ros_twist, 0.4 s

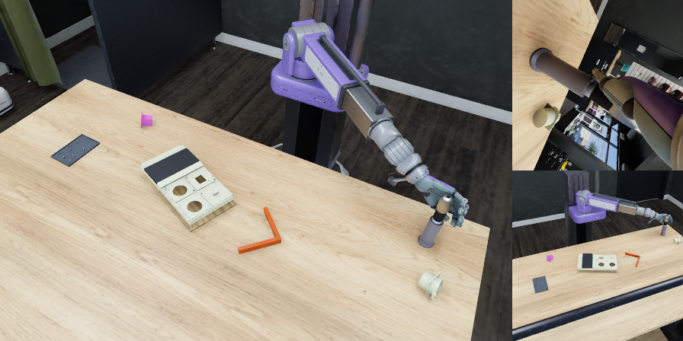R 584 638 138, 86 39 -33, -45 88 -14, 0, tips 64 97 78, 23 88 110, 5 92 116, -13 87 111, -33 76 96. Base. Camera 1426 508 1021, -62 -33 -71, -48 88 1

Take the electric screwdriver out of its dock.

twist: {linear: {x: -0.010, y: -0.006, z: 0.001}, angular: {x: 0.00, y: 0.00, z: 0.00}}
gripper: {position: 0.000}
thumb: {thumb_x: 0.001, thumb_y: -0.001, thumb_z: 0.003}
index: {index_x: 0.000, index_y: -0.015, index_z: -0.003}
middle: {middle_x: 0.000, middle_y: -0.019, middle_z: -0.003}
ring: {ring_x: 0.000, ring_y: -0.017, ring_z: -0.005}
little: {little_x: 0.001, little_y: -0.015, little_z: -0.002}
cmd_vel: {linear: {x: 0.000, y: 0.000}, angular: {z: 0.000}}
